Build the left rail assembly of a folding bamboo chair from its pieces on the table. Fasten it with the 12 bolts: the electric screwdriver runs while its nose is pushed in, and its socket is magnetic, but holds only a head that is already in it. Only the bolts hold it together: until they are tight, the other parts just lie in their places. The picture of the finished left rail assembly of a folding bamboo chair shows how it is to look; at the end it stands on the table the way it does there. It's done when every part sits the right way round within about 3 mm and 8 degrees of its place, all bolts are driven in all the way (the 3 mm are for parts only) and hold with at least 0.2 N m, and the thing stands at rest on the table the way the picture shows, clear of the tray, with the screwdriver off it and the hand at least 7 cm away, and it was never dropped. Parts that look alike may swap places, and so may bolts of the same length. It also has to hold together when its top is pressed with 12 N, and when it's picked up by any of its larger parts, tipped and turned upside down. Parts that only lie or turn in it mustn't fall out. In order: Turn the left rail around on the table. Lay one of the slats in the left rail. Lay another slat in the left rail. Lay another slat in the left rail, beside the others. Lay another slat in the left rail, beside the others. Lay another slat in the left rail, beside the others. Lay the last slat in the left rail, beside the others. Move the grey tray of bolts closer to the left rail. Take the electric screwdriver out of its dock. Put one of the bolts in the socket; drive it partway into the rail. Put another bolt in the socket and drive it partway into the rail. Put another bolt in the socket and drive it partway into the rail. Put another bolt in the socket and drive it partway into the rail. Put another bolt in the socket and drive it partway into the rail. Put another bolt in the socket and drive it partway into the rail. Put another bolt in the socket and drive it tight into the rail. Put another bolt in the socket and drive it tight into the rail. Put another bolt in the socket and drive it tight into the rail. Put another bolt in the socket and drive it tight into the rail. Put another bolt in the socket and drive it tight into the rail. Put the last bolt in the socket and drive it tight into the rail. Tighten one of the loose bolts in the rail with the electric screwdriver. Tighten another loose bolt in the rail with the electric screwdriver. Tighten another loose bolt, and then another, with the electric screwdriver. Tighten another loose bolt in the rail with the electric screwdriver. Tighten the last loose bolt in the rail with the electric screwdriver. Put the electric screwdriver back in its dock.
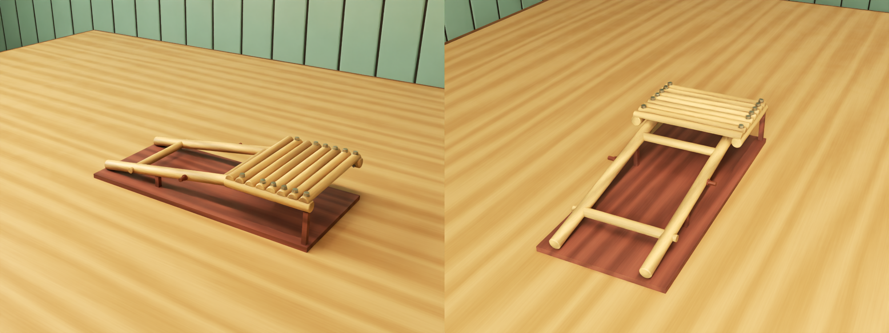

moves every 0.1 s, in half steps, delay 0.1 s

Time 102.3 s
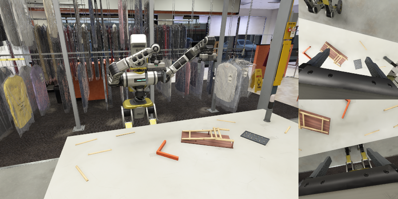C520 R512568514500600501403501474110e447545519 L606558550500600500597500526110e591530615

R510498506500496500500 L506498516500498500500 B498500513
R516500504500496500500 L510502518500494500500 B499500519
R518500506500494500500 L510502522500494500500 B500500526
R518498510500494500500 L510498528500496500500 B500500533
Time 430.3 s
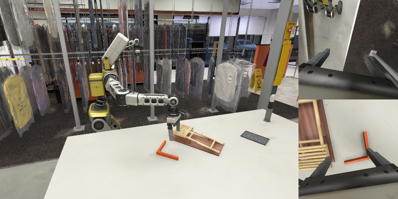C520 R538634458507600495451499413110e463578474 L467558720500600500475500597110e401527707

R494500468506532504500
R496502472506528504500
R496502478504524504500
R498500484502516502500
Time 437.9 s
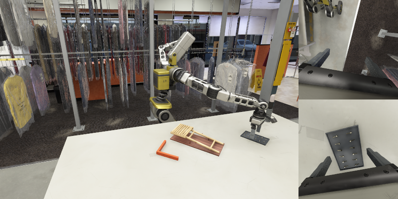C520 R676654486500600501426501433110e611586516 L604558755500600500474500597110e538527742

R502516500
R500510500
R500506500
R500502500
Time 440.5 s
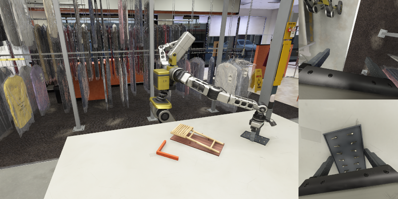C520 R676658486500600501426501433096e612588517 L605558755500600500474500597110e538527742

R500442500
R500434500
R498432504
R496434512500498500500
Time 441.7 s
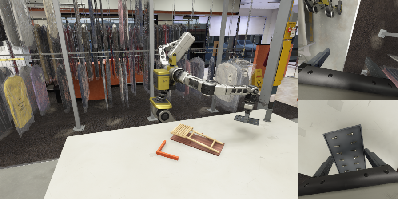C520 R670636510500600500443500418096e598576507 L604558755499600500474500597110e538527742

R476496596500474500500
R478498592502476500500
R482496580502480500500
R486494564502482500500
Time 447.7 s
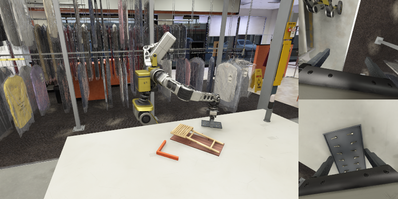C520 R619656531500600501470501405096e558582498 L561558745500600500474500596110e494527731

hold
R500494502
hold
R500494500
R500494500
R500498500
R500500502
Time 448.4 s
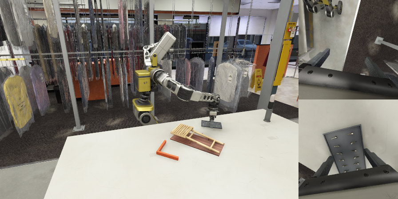C520 R619657531500600501470501405096e558582498 L561558745500600500474500596110e494527731

R500502502
R500502500
R500502500
R500502500
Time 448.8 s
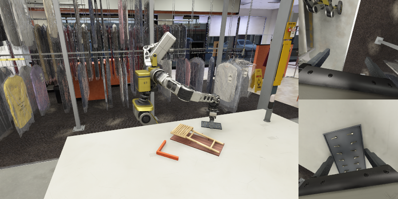C520 R619658531500600501470501405096e558582498 L561558745500600500474500596110e494527731

R500504500
R500494500
hold
hold
hold
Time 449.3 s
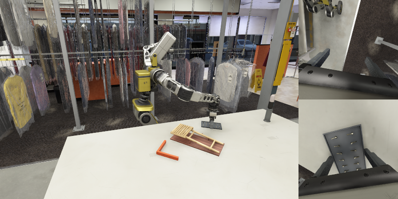C520 R619658531500600501470501405096e558582498 L561558745500600500474500596110e494527731

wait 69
R500500502500500500514
hold
hold
R498502500
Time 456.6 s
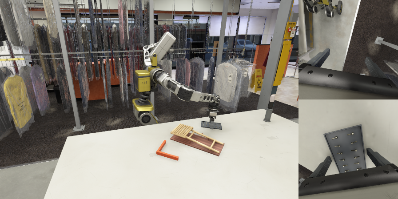C520 R619658532500600501470501405110e558582498 L561558745500600500474500596110e494527731

R498500500
R498494500
R500482500
R500468498
R500450496
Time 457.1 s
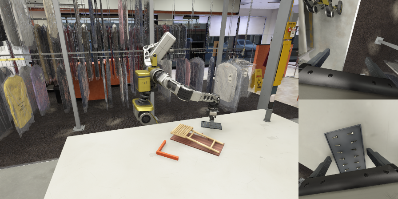C520 R619656532500600501470501405110e558582498 L561558745500600500474500596110e494527731

R504428500
R512412502498500498465
R522406500496502494500
R532406498496502488500
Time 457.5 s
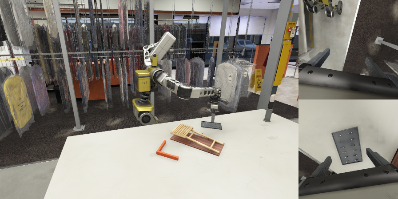C520 R621639531502600500470500405078e557578497 L561558745500600500474500596110e494527731

R546410496496500484500
R556414494494500482500
R564416496494502482500
R566416496492502480500
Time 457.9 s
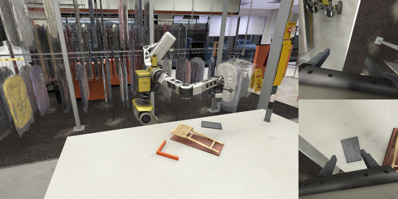C520 R630621531512599497470501405075e560578499 L561558745500600500474500596110e494527731

R566416496492502478500
R564418498494502480500
R556428498494502482500e540488526
R544442498494500484500
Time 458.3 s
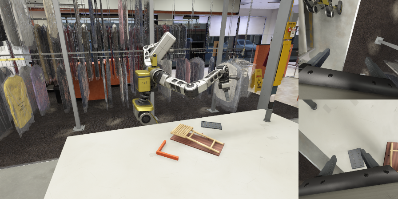C520 R644602530527596492468501405075e571579505 L561558745500600500474500596110e494527731

R530458496496500490500
R520476496498500494500
R510490498
hold
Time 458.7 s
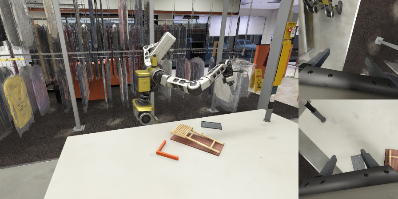C520 R652592530535593489468501405075e576577509 L561558745500600500474500596110e494527731

hold
hold
hold
Re496490496
Re490480492
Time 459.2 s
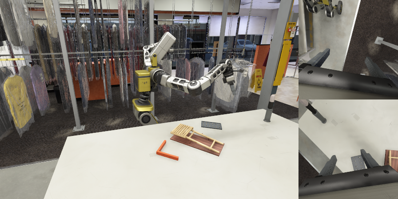C520 R652592530535593489468501405075e576577509 L561558745500600500474500596110e494527731

Re490474490 Le500500500
Re490474492
Re490478494 Le502504496
Re490476494
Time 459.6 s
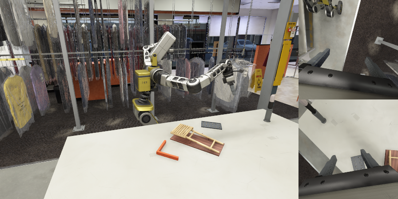C520 R652592530535593489468501405075e573570507 L561557745500600500474500596110e494526732

Re492480496
Re492476496
Re492478496
Re492478498
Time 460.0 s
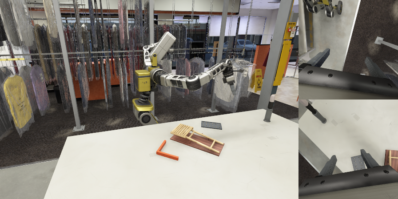C520 R652592529535593489468501405075e572567506 L561558745500600500474500596110e494526731

Re492478498
Re494478498
Re494476500
Re492478500
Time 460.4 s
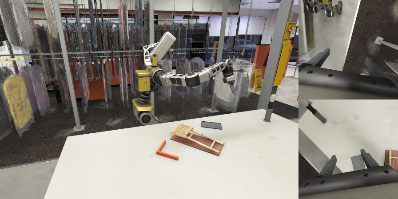C520 R652592530535593489468501405075e571562505 L561557745500600500474500596110e494526732

Re494478502
hold
hold
hold
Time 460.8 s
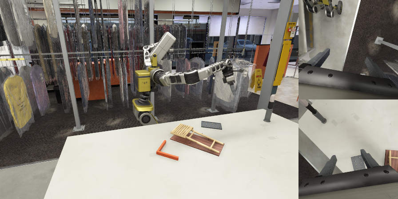C520 R652592530535593489468501405075e569558505 L561558745500600500474500596110e494527731

hold
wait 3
B506500500
B516500500
B527500500
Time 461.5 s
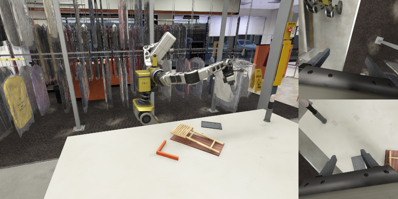C520 R653592530535593489468501405075e570558506 L562557745500600500474500596110e495527731

B537500500
B547500500
B554500500
B559500500
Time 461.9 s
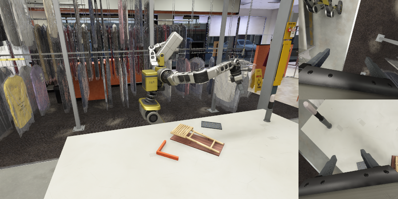C520 R671592534535593489468501405075e585558510 L579557750500600500474500596110e510527735

B562500500
B564500500
B564500500
B562500500
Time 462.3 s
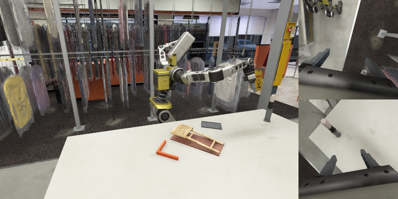C520 R698592542535593489468501405075e612558517 L607558757500600500474500596110e537527742

B557500500
B551500500
B543500500
B534500500
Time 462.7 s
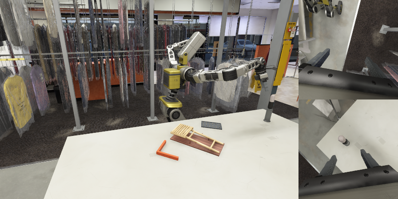C520 R722592548535593489468501405075e637558523 L631558763499600500474500596110e562527749

B524500500
B513500500
hold
hold
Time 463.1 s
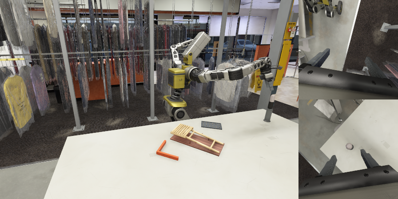C520 R731592550535593489468501405075e648558526 L640558766499600500474500596110e573527752

hold
hold
hold
hold
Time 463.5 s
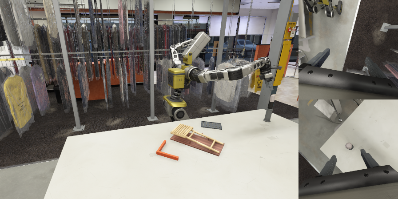C520 R730592550535593489468501405075e648558526 L639558766500600500474500596110e573527752

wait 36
R500500500500500500475
R504510498
R508522496
R512538494
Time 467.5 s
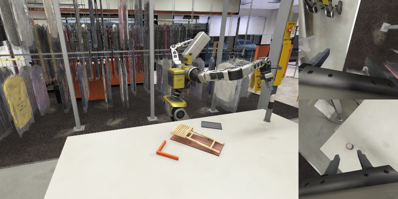C520 R731593550535593489468501405050e648558526 L639558766500600500474500596110e573527752

R518554492
R522564488500500498500
R524568488
R524564490
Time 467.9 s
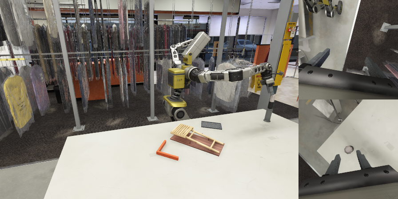C520 R735606548536593489468501405050e650562527 L639558766500600500474500596110e573527752

R522556494
R516544496
R512532496
R508520496
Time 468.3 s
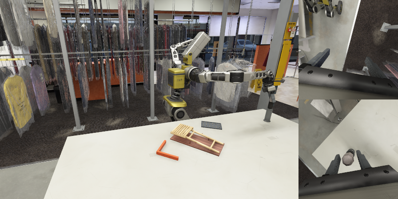C520 R740617546536593489468501405050e652564528 L639558766500600500474500596110e573527752

R502510498e502494502
R500504500
R500500500
hold
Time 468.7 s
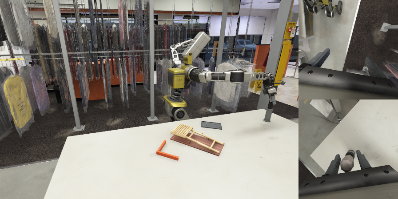C520 R740619546536593489468501405050e653563529 L639558766500600500474500596110e573527752

R500500500500500500460
R500500500500500500460
R500500500500500500468
hold
